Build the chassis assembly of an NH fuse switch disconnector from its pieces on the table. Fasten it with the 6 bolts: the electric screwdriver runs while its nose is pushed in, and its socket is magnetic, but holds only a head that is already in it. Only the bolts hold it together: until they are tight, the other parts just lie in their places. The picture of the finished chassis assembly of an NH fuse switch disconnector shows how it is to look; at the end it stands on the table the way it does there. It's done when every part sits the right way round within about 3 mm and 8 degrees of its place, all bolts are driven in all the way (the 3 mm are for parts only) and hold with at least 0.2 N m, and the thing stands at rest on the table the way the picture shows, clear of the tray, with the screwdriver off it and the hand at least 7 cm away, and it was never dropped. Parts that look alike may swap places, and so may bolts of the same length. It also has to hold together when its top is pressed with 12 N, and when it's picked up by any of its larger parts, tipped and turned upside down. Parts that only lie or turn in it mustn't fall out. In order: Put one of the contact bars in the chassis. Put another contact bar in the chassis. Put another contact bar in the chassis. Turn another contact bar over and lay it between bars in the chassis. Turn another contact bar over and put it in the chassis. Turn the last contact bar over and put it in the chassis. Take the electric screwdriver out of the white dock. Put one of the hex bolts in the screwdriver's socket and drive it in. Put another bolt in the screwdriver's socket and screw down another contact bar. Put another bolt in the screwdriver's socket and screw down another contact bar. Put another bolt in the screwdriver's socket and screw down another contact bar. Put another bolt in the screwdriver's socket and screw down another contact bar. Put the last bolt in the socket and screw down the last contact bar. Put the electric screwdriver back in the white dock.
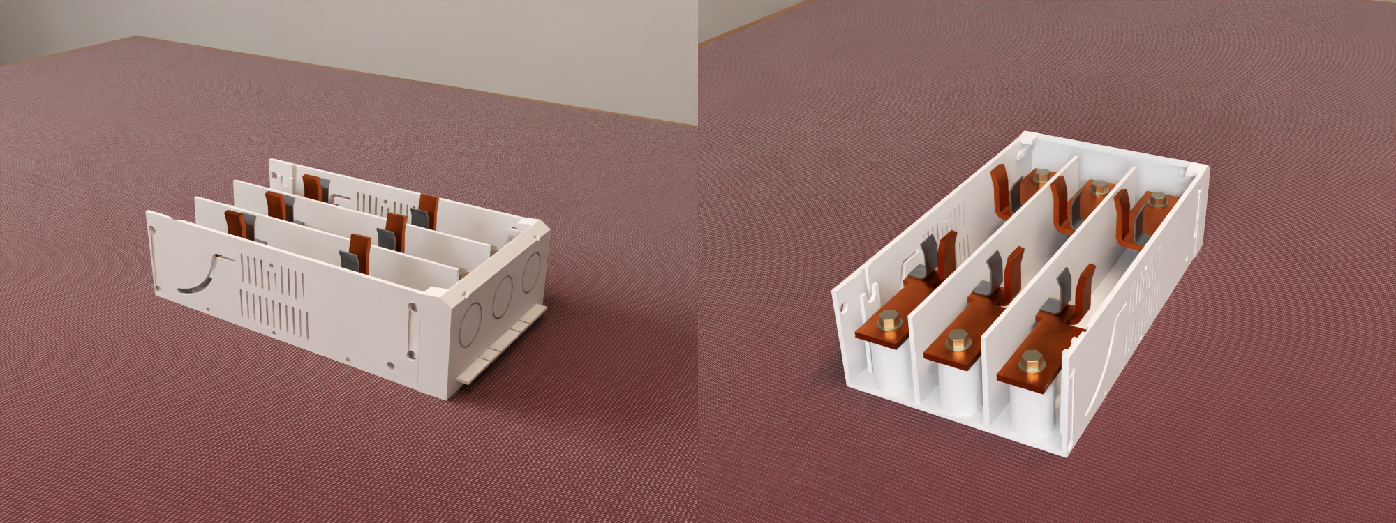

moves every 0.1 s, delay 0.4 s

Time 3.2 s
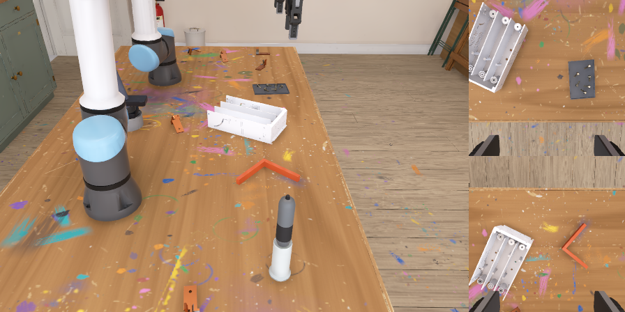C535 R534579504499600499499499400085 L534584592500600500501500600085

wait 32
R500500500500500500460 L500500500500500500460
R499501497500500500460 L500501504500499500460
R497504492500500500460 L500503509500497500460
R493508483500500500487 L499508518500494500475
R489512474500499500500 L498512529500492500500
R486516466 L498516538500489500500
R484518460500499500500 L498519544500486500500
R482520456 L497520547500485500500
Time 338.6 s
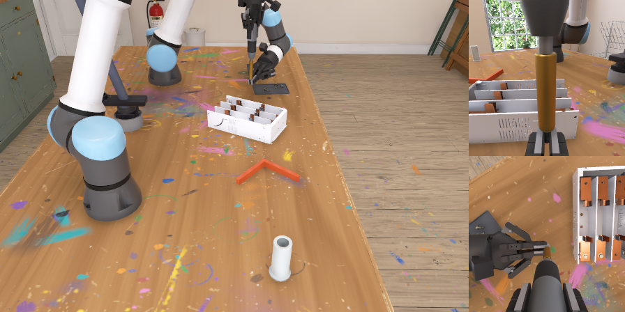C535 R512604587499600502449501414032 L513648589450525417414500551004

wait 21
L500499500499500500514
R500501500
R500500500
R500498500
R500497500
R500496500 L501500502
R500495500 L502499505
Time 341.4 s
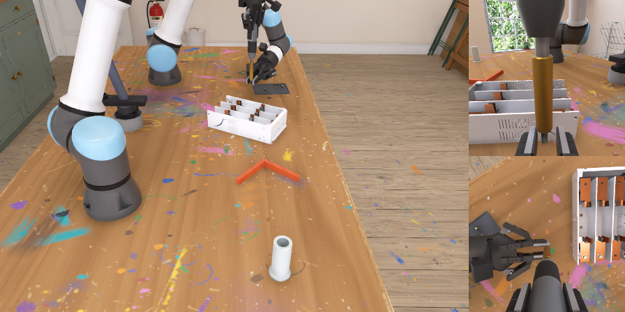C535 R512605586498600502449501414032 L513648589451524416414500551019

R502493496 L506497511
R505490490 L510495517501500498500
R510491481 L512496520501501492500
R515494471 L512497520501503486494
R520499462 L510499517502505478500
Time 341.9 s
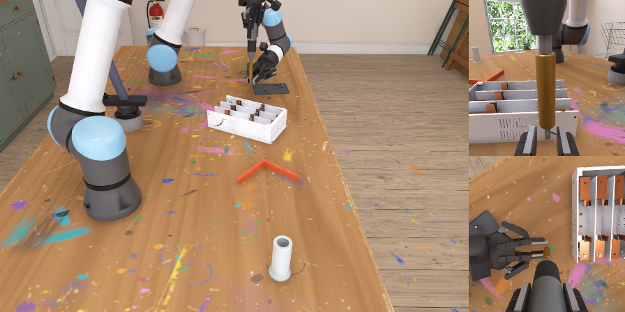C535 R512603586498600502449500414032 L513648590451524416414501551020

R521502458 L508501514503507471500
R522504455 L507503512503510468500
R523504454 L507504511504513467500
R522506458 L506505510506515467500
R519508464 L506505510507516468500
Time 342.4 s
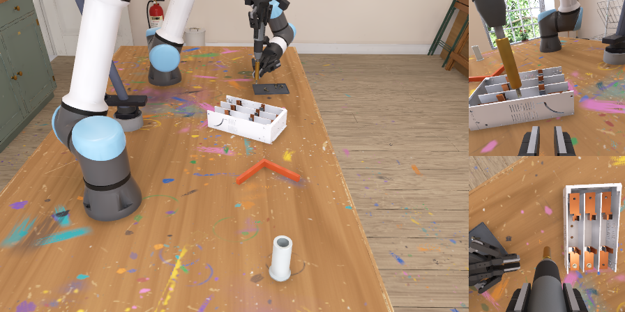C535 R519601574498600502449501414032 L519646600454536419418517554014

R514511473 L507504511508517469500
R509512483 L507504511509519469500
R504511492 L506504511510521471500
R502507497 L506504511511522473500
R501503499 L506503512512524475500
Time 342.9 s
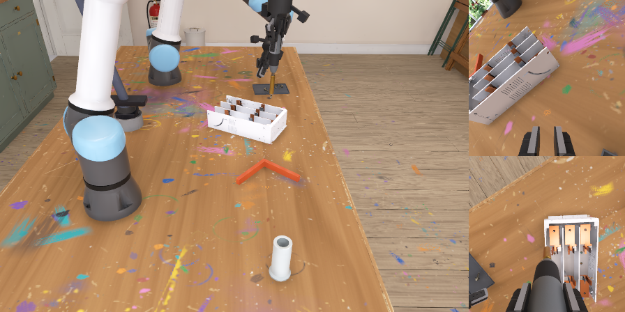C535 R530604551498600502449501414032 L522648607466566433456552573014

L506504512514525476500
L507504511515525478500
L507504511516526480500
L506507509515523483500
L505511507514521486500
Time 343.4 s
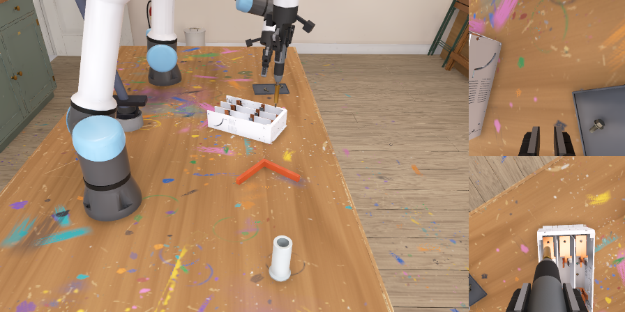C535 R533609546498600502449501414032 L526650613485589457517545588014

L504516505511515491500
L503519502507508495500
L502517500503504497500
L501511499
L500506499
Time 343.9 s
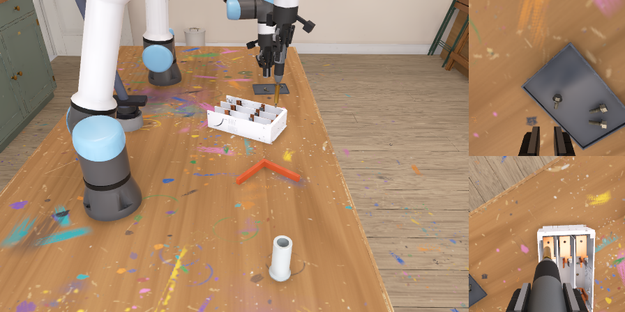C535 R533609546498600502449501414032 L530654619505599485565508576014

hold
hold
hold
hold
hold
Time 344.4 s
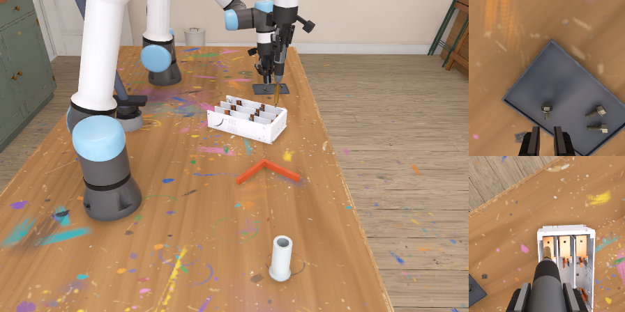C535 R533609546498600502449501414032 L531661619509599491571500571014

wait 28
R500501499
R500503499
R501507498
R501511498
R501513499
R500511500
R500507500
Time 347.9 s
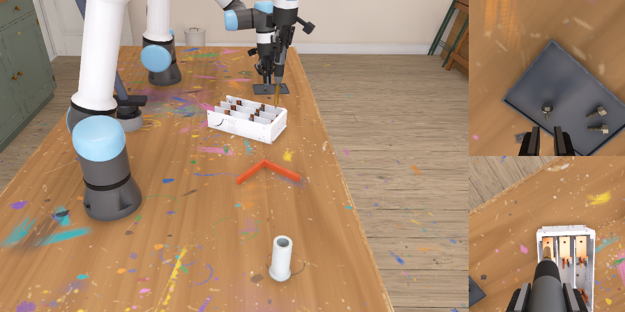C535 R533611546498600502449501414032 L531661619509599491571500571014

hold
R500500500
hold
hold
hold
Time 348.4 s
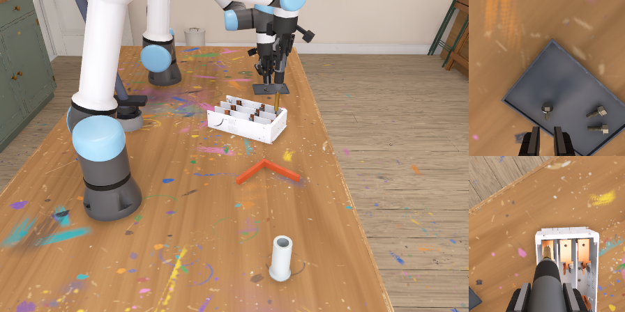C535 R534617545498600502449500414032 L531661619509599491571500571014

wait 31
R500500500
R500501499
R500502499
R500502500
R500503500
R500503500
R500502500
R500502500
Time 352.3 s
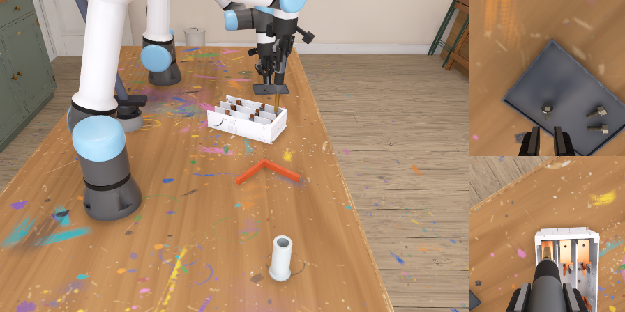C535 R534617545498600502449500414032 L531661619509599491571500571014

R500502500
R500502500
R500502500
hold
hold
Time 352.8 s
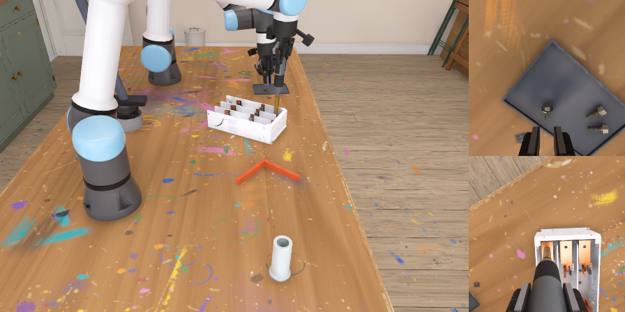C535 R534619545498600502449500414032 L531661619509599491571500571014

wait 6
R500501500
R500504500
R500506500
hold
R500505500
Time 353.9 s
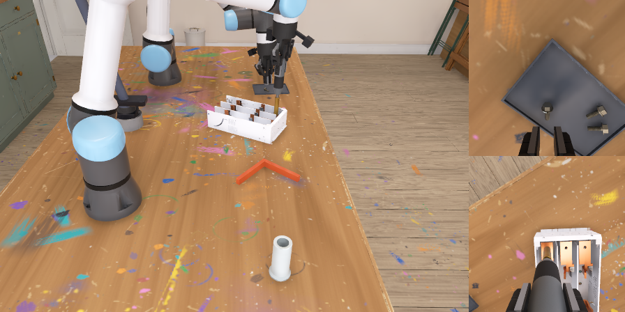C535 R534620545498600502449500414032 L531661619509599491571500571014

R500506500
hold
R499506500
hold
R500506500
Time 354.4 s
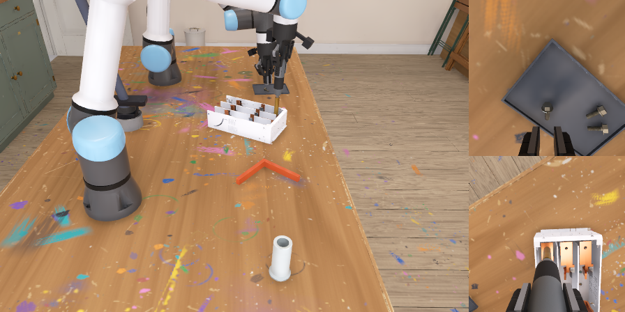C535 R534621545498600502449500414032 L531661619509599491571500571014

R500506500
R500506500
R500507500
hold
hold
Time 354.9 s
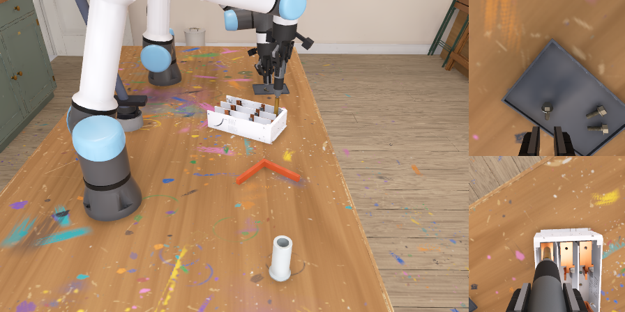C535 R534622545498600502449500414032 L531661619509599491571500571014

hold
hold
R500506500
R500507500
hold
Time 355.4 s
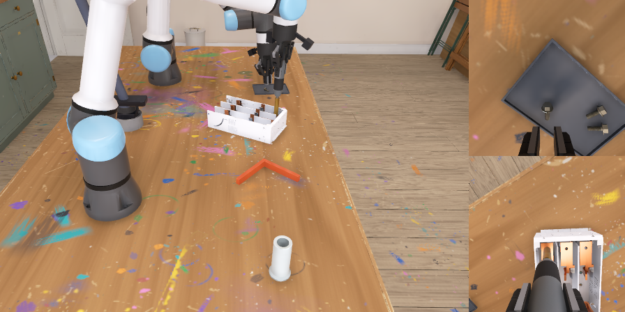C535 R534622545497600502449500414032 L531661619509599491571500571014

hold
hold
hold
R500507500
hold
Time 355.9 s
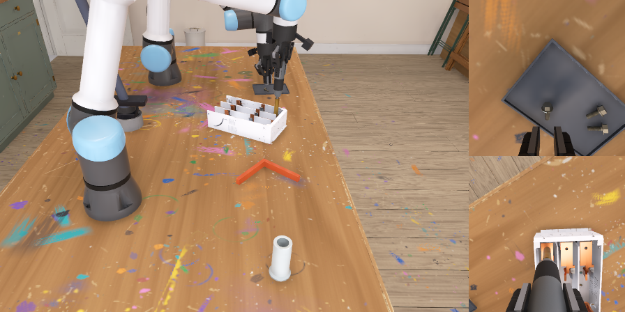C535 R534622545497600502449500414032 L531661619509599491571500571014

hold
hold
hold
R500507500
hold
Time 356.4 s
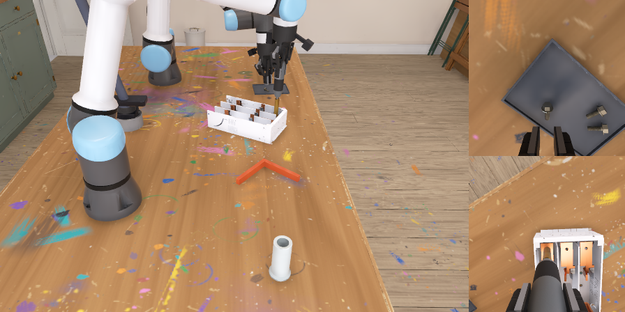C535 R534623545497600502449500414032 L531661619509599491571500571014

hold
hold
hold
hold
hold
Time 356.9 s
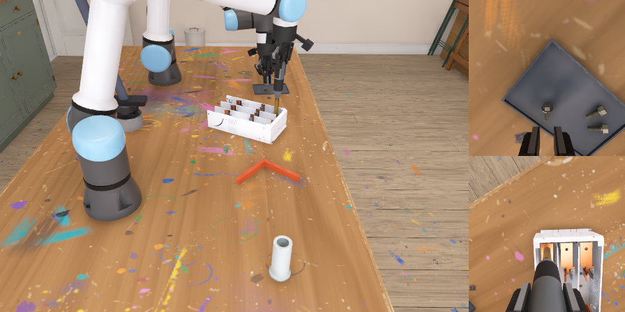C535 R534623545498600501449500414032 L531661619509599491571500571014

hold
hold
hold
hold
hold
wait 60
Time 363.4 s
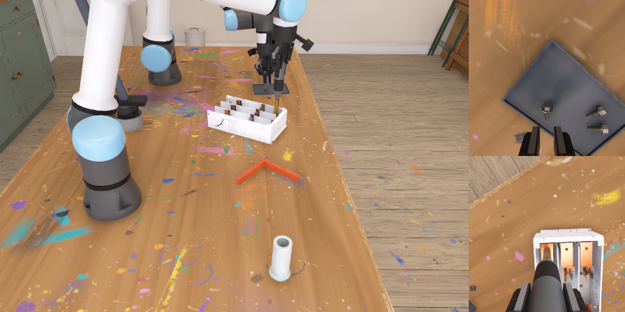C535 R534623545498600501449500414032 L531661619509599491571500571014

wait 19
L501502500
R499506500 L501505500
R499504500 L501510499501500500500
R500501500 L501515498
R500498500 L501516498
R500494500 L501514499
R499488500 L500510499
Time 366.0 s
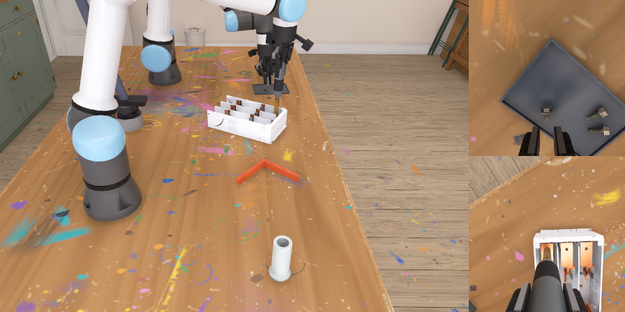C535 R534623545498600502449500414032 L531662619509599491571500571014

R500479500 L500506500
R500476500
R500478499
R500482500 L500501500500500500486
R501488500
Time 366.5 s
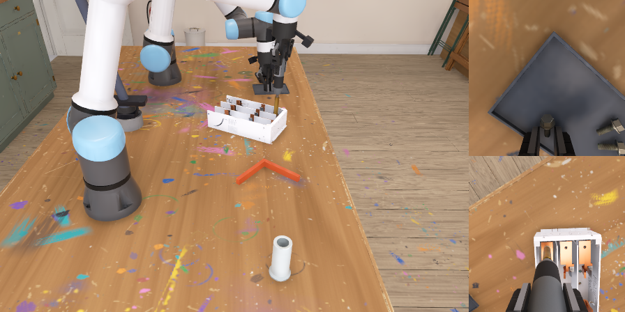C535 R533619545498600502449501414032 L531669618509599492571500571014

R500494500
L500502500
hold
hold
hold
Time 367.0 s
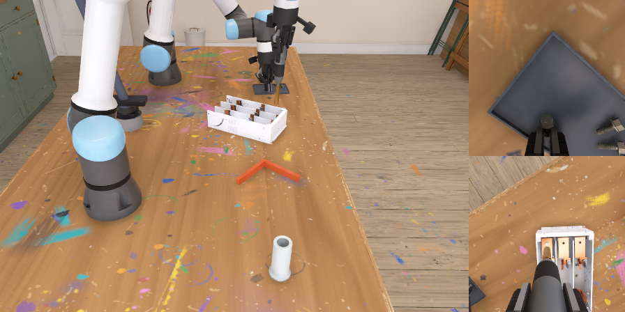C535 R534610545498600502449501414032 L531669618509599491571500571005

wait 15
R499498503 L499499500
R496496508 L499495500
R491492517 L498487501499499501500
R486489526 L497479501498497502500
R482485535 L496476499495492504500
R479483540500500499500 L496477496492487507500
R476481544 L495482493488481512500
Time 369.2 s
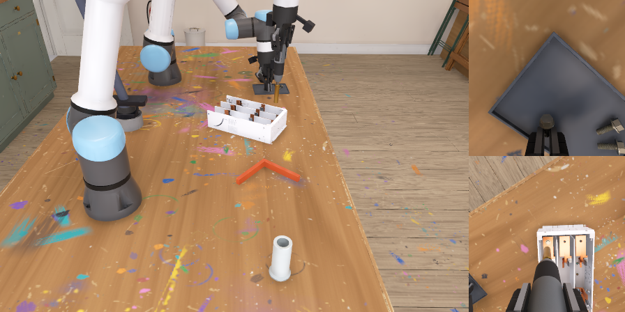C535 R533609546498600502449501414032 L531669618509599492571500571005

R476481545 L493488490486476516500
R478483544 L493490489485473519500
R479485541500500500500 L493491488486473521500
R482491533 L493492488487474523500
R488497524 L494492488488474524500
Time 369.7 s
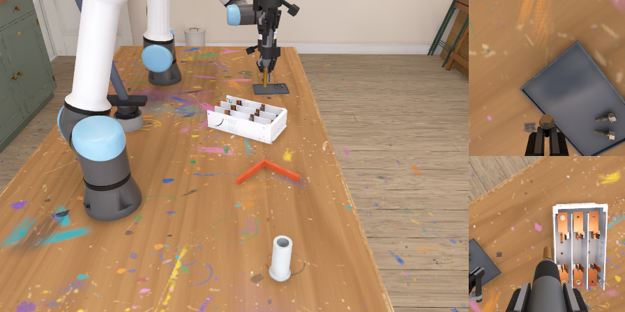C535 R524602563499600501449501414032 L529658617503599483559512580005

R494501514 L493492488489475526500
R497503506 L493491488490476528500
L493491489492479530500
L493492489493480531500
L494492488494481532500
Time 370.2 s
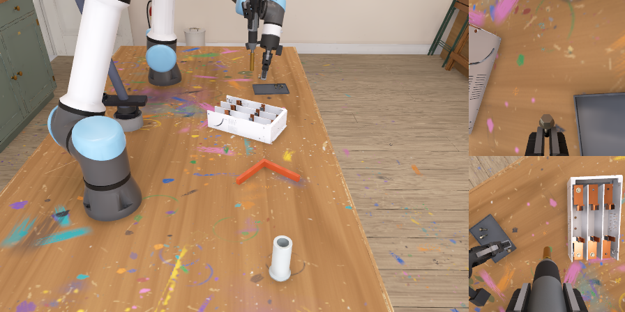C535 R512595585500600501449500414032 L525653610482587454497547588005

R500499501 L494491488494483533500
L493492488495485533500
R500499500 L493494487497488531500
L491497485498491527500
L490500482498494519500
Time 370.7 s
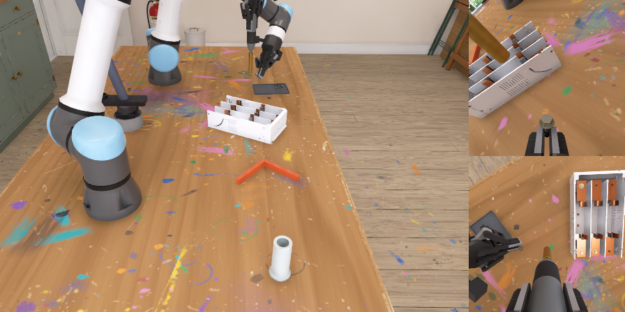C535 R511596587499600501449501414032 L521648604464563432439539569005

L488504481499497512500
L489506482499499505500
L492505487
L495504492
L498502496
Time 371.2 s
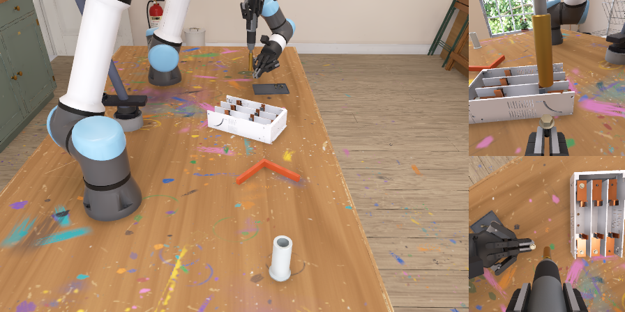C535 R511596587499600501449501414032 L517645596453538420414504552005

L499500499
hold
hold
hold
hold
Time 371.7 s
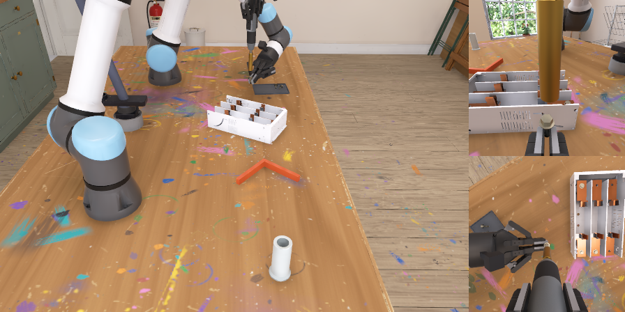C535 R511596587499600501449501414032 L513648590452535419414500551005

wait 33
R500500500
R501502500 L500500500501500500500
R501504500
R500508499 L500500500502500500500
R500510499
R500508500
R500504500 L500499501
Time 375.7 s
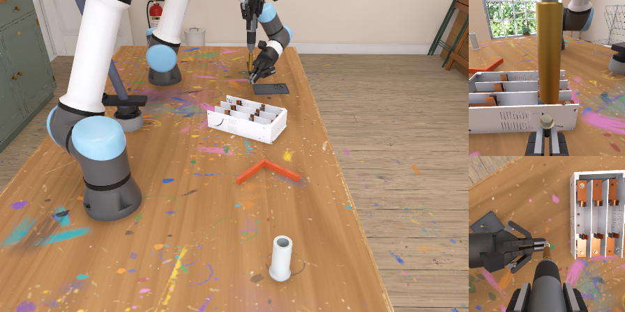C535 R511596587499600501449501414032 L513648590453535419414500551005

R500502500
hold
hold
hold
hold
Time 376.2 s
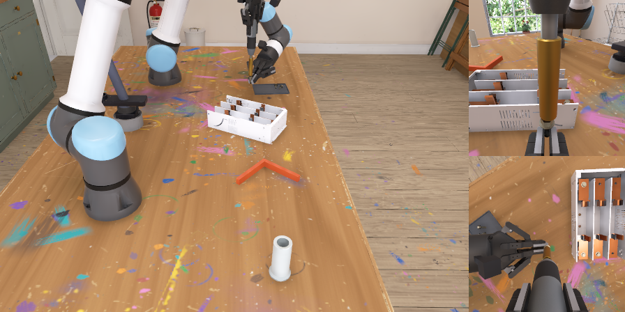C535 R512601587499600501449501414032 L513648590453537420414499551005

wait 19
R500500500
R501502500
R501503500
R500503500
hold
L500499500500500500500
hold
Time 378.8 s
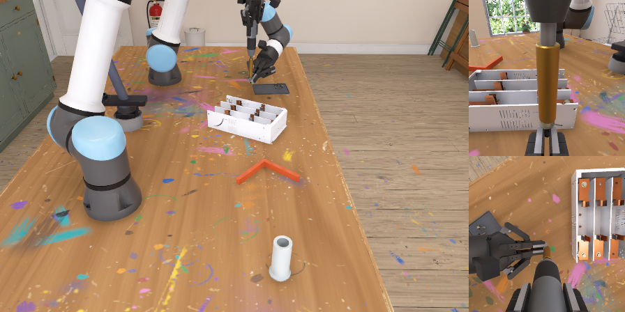C535 R512602587499600501449501414032 L513647590453537420414499551005

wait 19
R500504500
R500506500
R500507500
R500507500
R500504500
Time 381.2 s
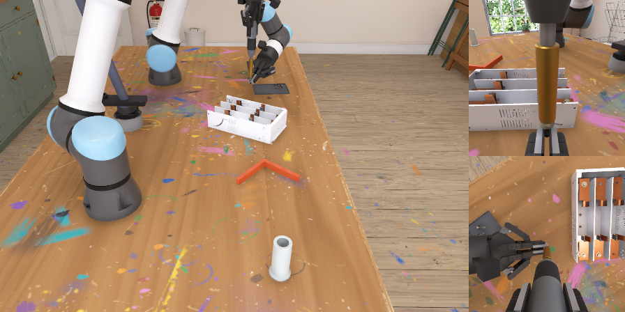C535 R512602587499600501449501414032 L513648590453537420414499551005

hold
hold
hold
hold
hold
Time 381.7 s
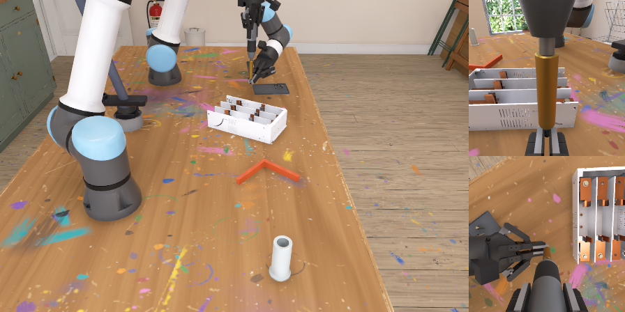C535 R512604587499600501449501414032 L513648590453538420414499551005

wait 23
R500502500 L500499500500500500514
R500500500
R500499500
hold
R500497500 L501500501
R500495499 L503499504
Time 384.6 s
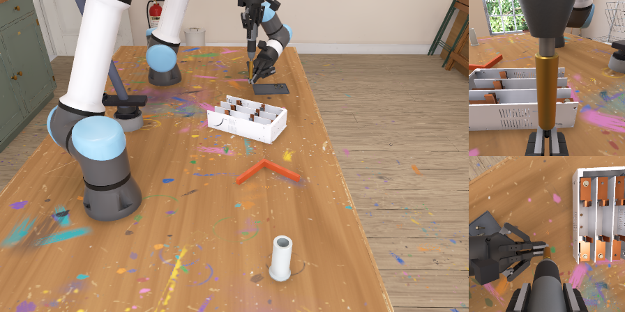C535 R512604587499600501449501414032 L513648590453538420414499551007

R497493497 L505496509
R492491492 L509494515499501498500
R485491484 L512493519498503493500
R478494475 L514495520497507487500
R471499467 L515497518496511479490
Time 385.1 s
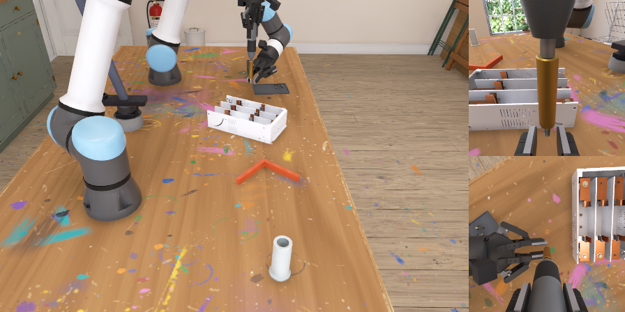C535 R512604587499600501449501414032 L513647590453538420414499551020

R465503463 L514500515495516472500
R463504461 L513502513494520467500
R464504460 L513504511494522466500
R467504462 L513504510495523467500
R469507465 L512504511495525468500
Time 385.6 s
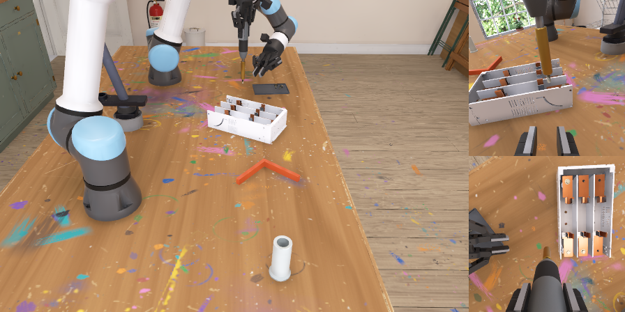C535 R502601576500600501449501414032 L520645600453544423421518558012

R476510473499500500500 L512504511496527469500
R484512482 L513505511496529470500
R491511490 L513504512496530472500
R496508495 L512503512497531473500
R499504499 L512503511498532474500
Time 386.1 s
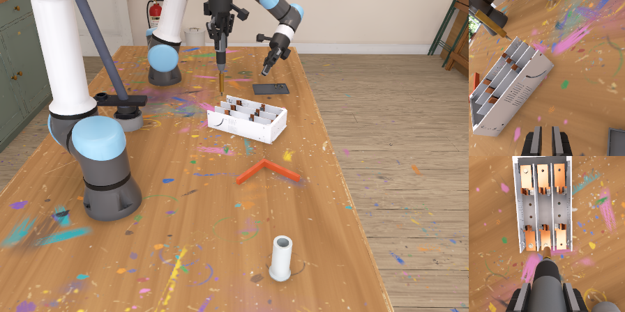C535 R484604555500600502449501414032 L527646607457564436476560576010

L513504511498533476500
L513504512499535478500
L512504511500535480500
L512504511500536481500
L512504511501537482500
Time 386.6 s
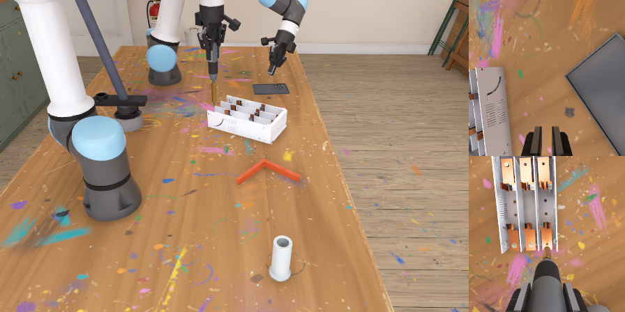C535 R479610549500600501449501414032 L534648614464581454552558563010

L512504511502538484500
L512504511503538486500
L511507511503536489500
L509511508504531491500
L505515505503524494500
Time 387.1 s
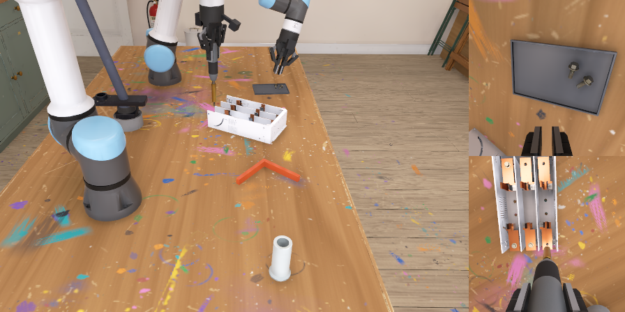C535 R479610549500600501449501414032 L541650620474593475595529508010

L502518503502515496500
L500517502501507498500
L498512500
L499506500
L499503500
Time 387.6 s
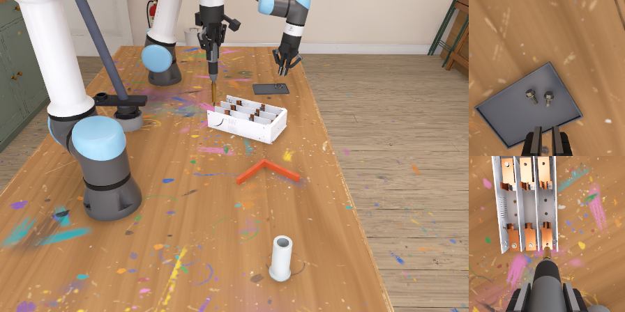C535 R479610549500600501449501414032 L546655625482598494586513451010

hold
hold
hold
hold
hold
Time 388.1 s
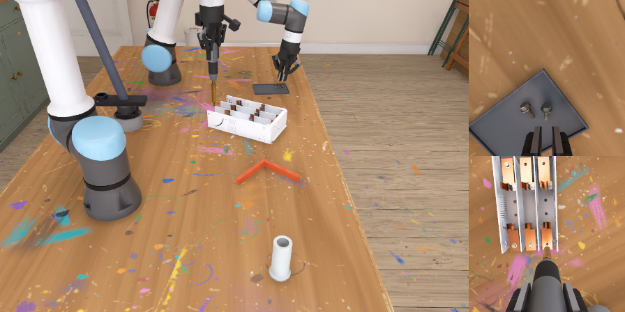C535 R479610549500600501449501414032 L546661626484599496583512446010

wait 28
R500502500
R500506500
R500510500
R499513500
R499511500
R500507500
R501503500
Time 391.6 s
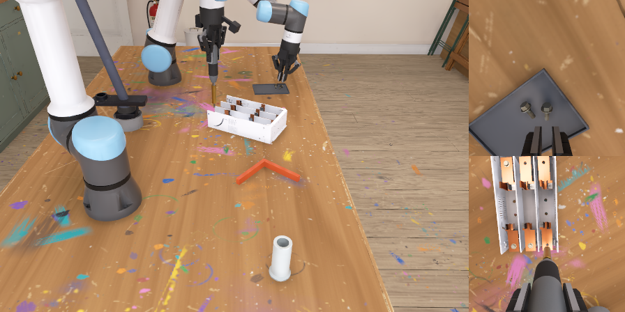C535 R479612549500600501449501414032 L546661626484599496583512446010

hold
hold
hold
hold
hold
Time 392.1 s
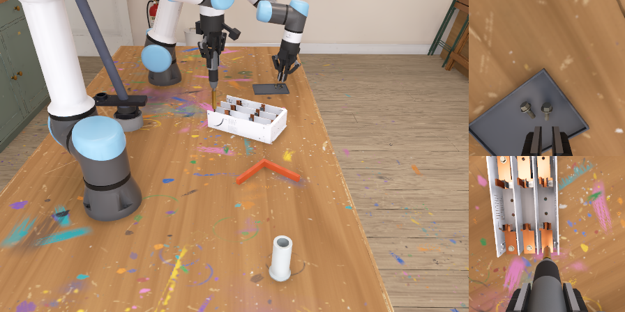C535 R479617549500600501449501414032 L546661626484599496583512446010

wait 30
R500500500
R499501500
R499502500
R500502500
R500502500
R500503500
hold
hold
R500501500
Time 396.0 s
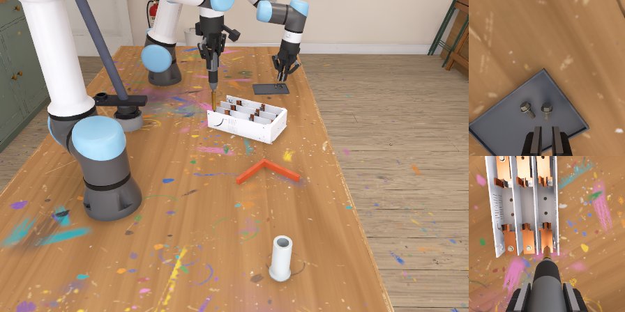C535 R478618549500600501449501414032 L546661626484599496583512446010

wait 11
R500501500
R500499500
R500497500
R500496500
R500496500
hold
